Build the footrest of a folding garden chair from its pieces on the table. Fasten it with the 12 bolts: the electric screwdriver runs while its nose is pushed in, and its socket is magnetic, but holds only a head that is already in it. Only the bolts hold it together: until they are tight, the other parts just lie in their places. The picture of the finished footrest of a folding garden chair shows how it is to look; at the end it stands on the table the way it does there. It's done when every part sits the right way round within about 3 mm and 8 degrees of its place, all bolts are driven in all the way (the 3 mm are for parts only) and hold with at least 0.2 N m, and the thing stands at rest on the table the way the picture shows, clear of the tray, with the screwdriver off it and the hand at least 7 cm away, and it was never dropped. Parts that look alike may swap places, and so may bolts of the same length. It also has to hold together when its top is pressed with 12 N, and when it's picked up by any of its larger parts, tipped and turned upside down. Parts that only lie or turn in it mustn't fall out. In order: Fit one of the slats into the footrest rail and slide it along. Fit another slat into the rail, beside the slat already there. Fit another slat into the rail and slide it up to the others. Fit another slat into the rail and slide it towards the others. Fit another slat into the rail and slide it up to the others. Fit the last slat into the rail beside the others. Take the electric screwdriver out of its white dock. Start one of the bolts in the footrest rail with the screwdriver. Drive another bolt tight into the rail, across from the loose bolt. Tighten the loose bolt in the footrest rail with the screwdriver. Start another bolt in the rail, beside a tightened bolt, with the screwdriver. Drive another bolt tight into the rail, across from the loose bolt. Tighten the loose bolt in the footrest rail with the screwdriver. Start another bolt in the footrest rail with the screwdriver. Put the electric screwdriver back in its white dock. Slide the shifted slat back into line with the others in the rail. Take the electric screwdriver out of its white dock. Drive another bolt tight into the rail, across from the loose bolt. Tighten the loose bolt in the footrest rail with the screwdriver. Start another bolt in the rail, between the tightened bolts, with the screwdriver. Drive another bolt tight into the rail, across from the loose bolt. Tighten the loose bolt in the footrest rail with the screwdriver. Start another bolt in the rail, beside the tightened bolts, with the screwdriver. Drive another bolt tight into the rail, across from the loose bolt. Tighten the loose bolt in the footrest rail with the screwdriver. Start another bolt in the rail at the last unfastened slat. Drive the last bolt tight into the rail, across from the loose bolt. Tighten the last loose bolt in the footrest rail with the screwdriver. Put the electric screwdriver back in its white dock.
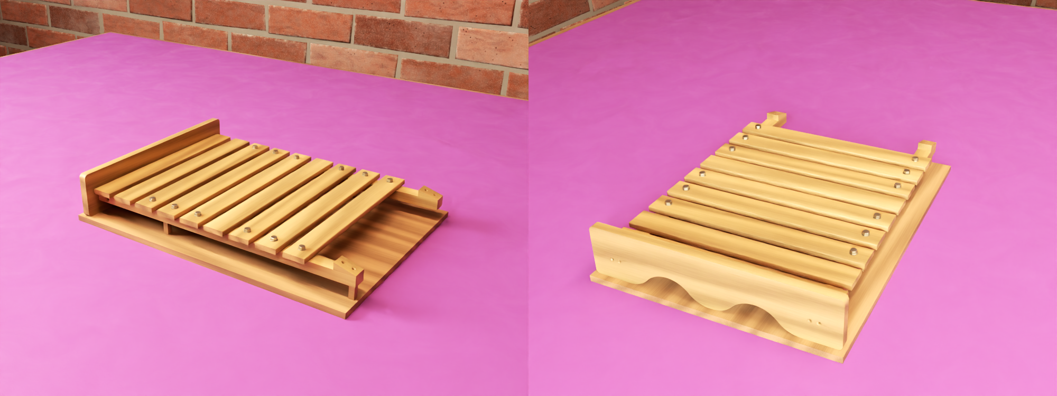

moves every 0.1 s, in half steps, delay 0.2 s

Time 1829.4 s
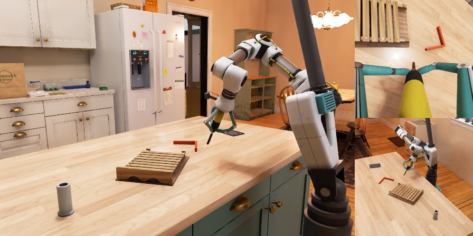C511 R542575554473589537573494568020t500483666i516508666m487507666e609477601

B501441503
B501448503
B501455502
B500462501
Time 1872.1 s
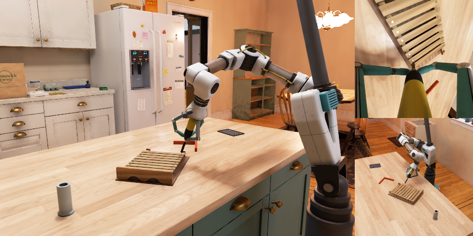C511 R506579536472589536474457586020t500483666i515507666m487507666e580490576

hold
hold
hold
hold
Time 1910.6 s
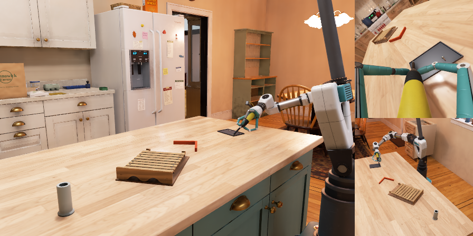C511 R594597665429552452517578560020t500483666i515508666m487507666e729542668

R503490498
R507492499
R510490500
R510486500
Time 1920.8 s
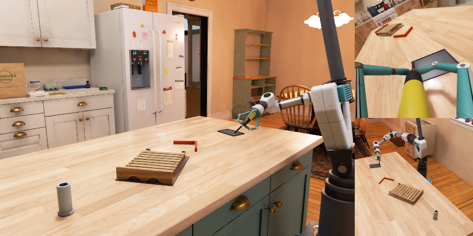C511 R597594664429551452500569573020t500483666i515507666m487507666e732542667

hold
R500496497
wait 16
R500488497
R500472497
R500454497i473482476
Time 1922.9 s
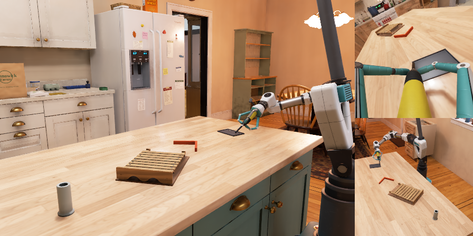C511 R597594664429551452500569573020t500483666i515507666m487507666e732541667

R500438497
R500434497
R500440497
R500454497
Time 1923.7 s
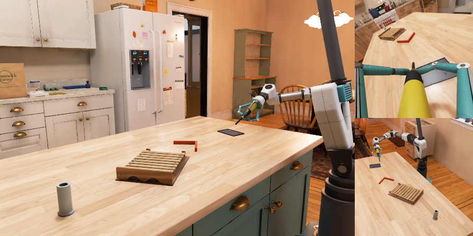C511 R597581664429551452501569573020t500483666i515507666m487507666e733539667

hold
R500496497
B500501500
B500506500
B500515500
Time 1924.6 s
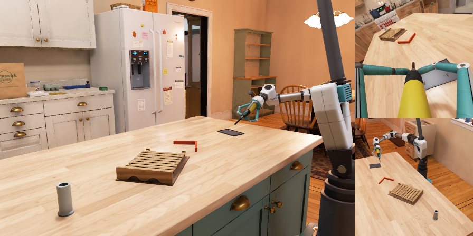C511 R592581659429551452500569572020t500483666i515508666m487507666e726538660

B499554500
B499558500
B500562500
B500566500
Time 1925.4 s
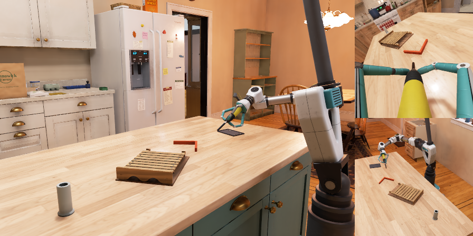C511 R558581620429551452500569572020t500483666i515507666m487507666e691539621

B499566500
B499561500
B500557500
B500552501
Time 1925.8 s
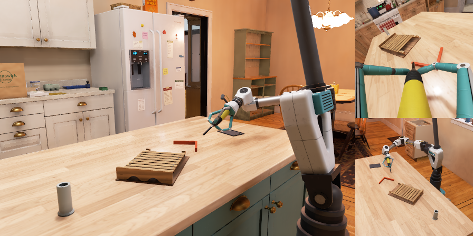C511 R537580596429552452501568573020t500483666i515507666m487507666e673539598

B500547501
B500540500
B500532500
B500522500
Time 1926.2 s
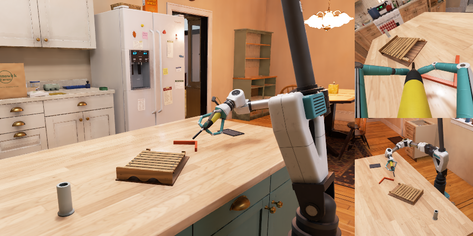C511 R524581581429551452500569573020t500483666i515507666m487507666e659539583

B500512500
hold
hold
hold
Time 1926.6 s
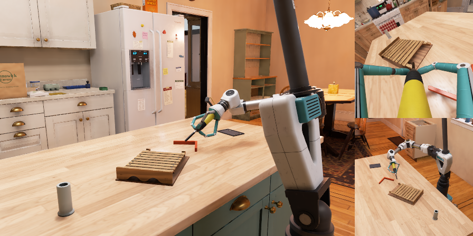C511 R517580574429552452500568573020t500483666i515507666m487507666e655539578

hold
hold
hold
hold
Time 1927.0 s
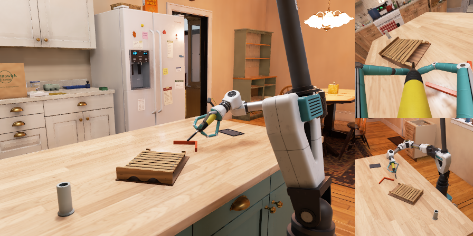C511 R520581576429551452500569572020t500483666i515508666m487507666e655539579

hold
hold
hold
hold
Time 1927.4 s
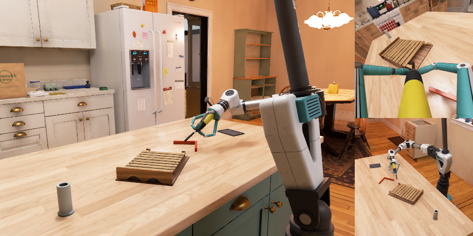C511 R517580573429552452500568573020t500483666i515507666m487507666e654539578

hold
hold
R497494492 B500500500
hold
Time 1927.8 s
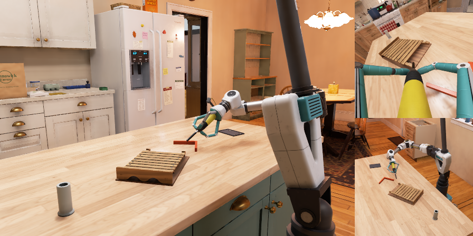C511 R519581576429551452500569572020t500483666i515508666m487507666e655539579

hold
hold
hold
hold
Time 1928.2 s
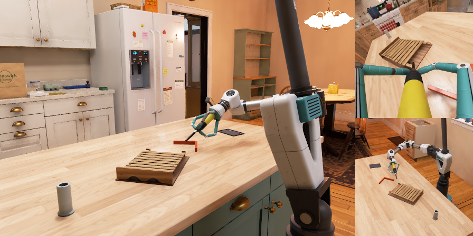C511 R518581575429551452500569573020t500483666i515507666m487507666e655539579

hold
hold
hold
hold
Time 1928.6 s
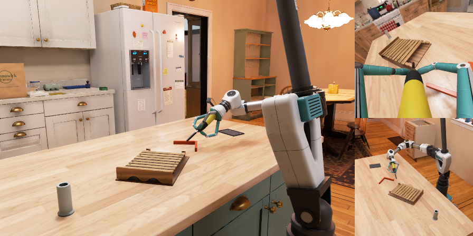C511 R519581576429551452500569573020t500483666i515508666m487507666e655539579

hold
hold
hold
hold
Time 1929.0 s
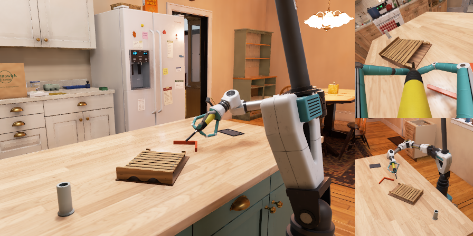C511 R519581575429551452500569573020t500483666i515508666m487507666e655539579

hold
hold
hold
hold
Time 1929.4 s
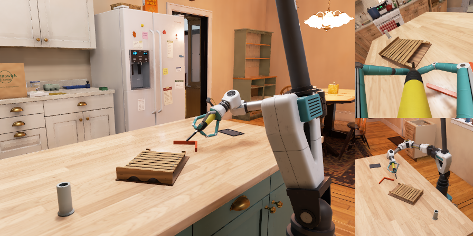C511 R519581576429551452500569573020t500483666i515508666m487507666e655539579

hold
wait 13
R499492496
R487480490508500491500
R469464483515498483500
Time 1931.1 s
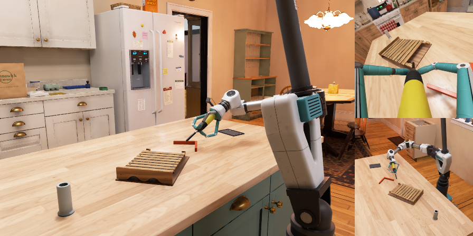C511 R519581575429551452500569573020t500483666i515508666m487507666e655539579

R442450471524496472500
R419444464530496464500
R399446457534496459500
R389452454536498458500e331424529
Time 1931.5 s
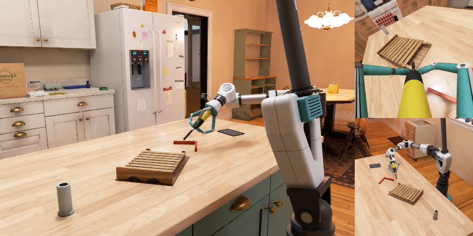C511 R512576572437564456507560579020t500483666i515508666m487507666e644535583

R384462451535498460500
R383470449532496463500e314416497
R383478449530496464500
R382484452530496464500
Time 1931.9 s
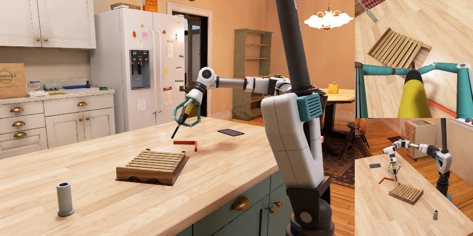C511 R496571566453582468516544588020t500483666i515507666m487507666e623525587

R383490449532496463500
R383496446534494462500
R387506445532494460500e301454396
R397514451531494461500
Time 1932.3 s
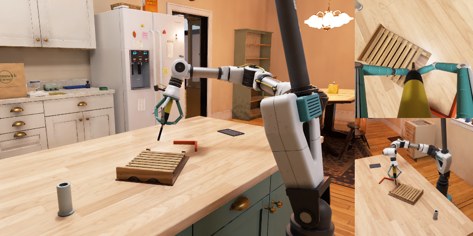C511 R475571559476596483521522595020t500483666i515507666m487507666e581510578

R421518460527496466500
R445516471522496476500
R474508482
R491502492506498495500
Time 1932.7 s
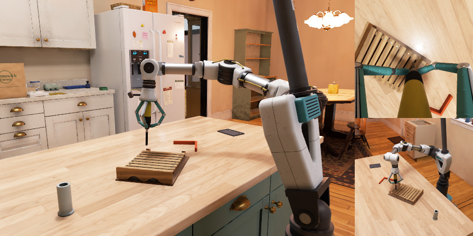C511 R461574553497600498520503598020t500483666i515507666m487507666e553506560

R500500500
R502498499
hold
hold
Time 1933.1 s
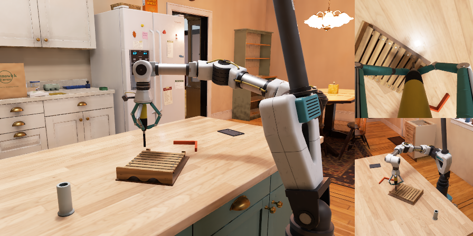C511 R460575553499600501519500598020t500483666i515507666m487507666e551506557

hold
hold
hold
hold
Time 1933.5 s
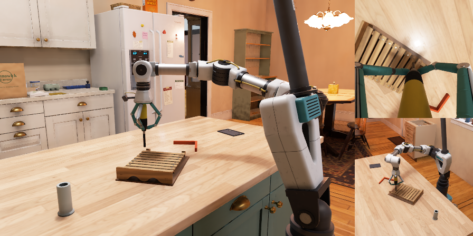C511 R460575552499600501519499598020t500483666i515507666m487507666e550506557

hold
hold
hold
hold
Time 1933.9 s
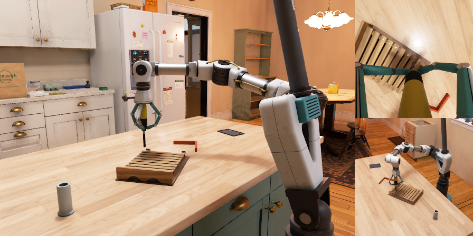C511 R460575552499600501519500598020t500483666i515507666m487507666e550506557

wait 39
R500496497
R497500500
R496502498498500501500
R495504496
R494504495
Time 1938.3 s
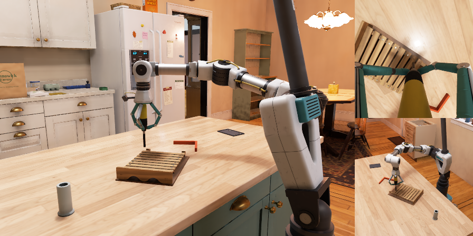C511 R460575553499600501519500598020t500483666i515507666m487507666e550507557

R494504495
R492504493
R494506495
R494504495
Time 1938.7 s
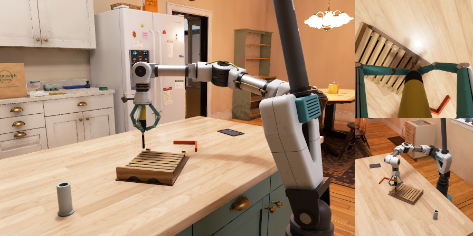C511 R459577552499600500519500598020t500483666i515507666m487507666e549507557

R496504495
R499504496
hold
R502500496
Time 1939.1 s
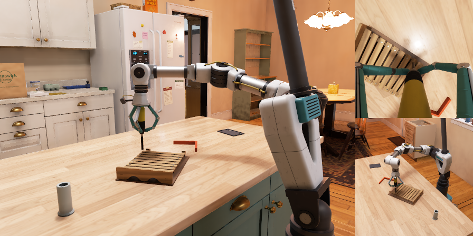C511 R457578552499600500519500598020t500483666i515507666m487507666e548509556

R502500496
hold
R503500498
hold
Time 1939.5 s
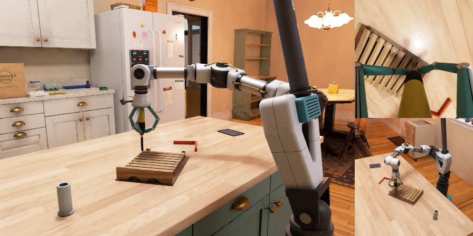C511 R457579552499600500519500598020t500483666i515507666m487507666e548509556

R502500496
hold
R499500496
R500500497
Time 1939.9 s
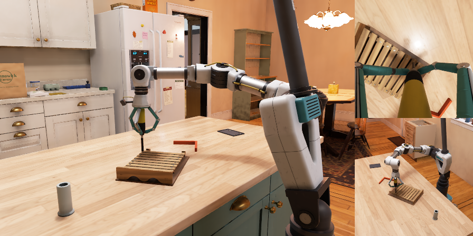C511 R458580552499600500519500598020t500483666i515507666m487507666e548509556

R500500497
R500500497
R502500496
R502500496
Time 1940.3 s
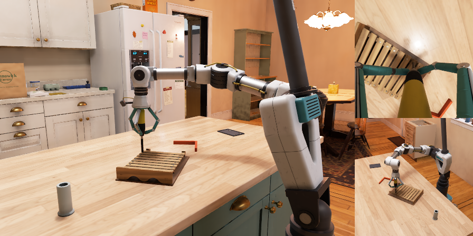C511 R457581552499600500519500598020t500483666i515507666m487507666e548510556

R502500496
R502500499
hold
hold
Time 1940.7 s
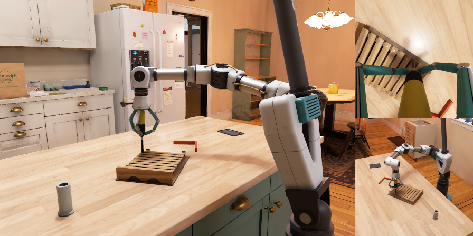C511 R457582552499600500519500598020t500483666i515507666m487507666e548510556

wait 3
Ri473481477
R500488497
R502478496
R501470494
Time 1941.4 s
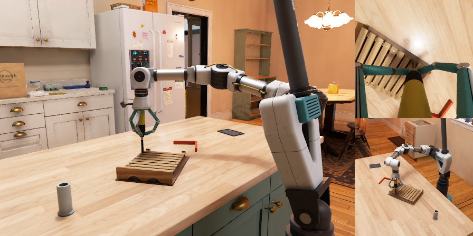C511 R457582552499600500519500598020t500483666i515507666m487507666e548510557

R502466496
R502472496
hold
R500490497
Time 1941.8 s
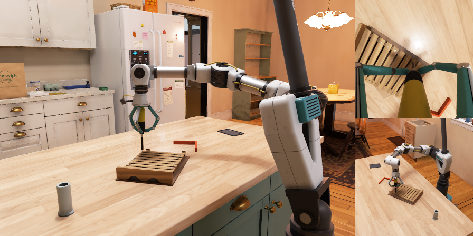C511 R457577552498600500519500598020t500483666i515507666m487507666e548508556

hold
hold
hold
hold
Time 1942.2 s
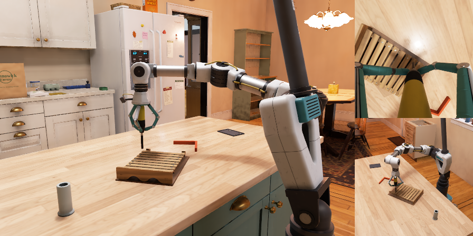C511 R457577552499600500519500598020t500483666i515507666m487507666e548508556

hold
hold
hold
hold
hold
hold
hold
hold
hold
hold
hold
hold
hold
hold
hold
hold
hold
hold
hold
hold
hold
hold
hold
hold
hold
hold
hold
hold
hold
hold
hold
hold
hold
hold
hold
hold
hold
hold
hold
hold
hold
hold
hold
Ri473482477
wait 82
Ri473481476
hold
hold
R502492496i474482477
R502484496
R502476496
R502472496i473481476
R502474496
